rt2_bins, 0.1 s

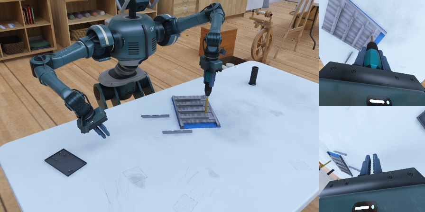R 440 -416 849, 10 49 -87, -35 -80 -49, 9. L 517 101 973, 1 1 -100, 99 -16 1, 33. Base. Camera 1356 -873 1575, -67 54 -50, 62 79 3

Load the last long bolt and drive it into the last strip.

0 129 120 127 123 133 115 233 128 128 128 128 128 128 254 128 128 128
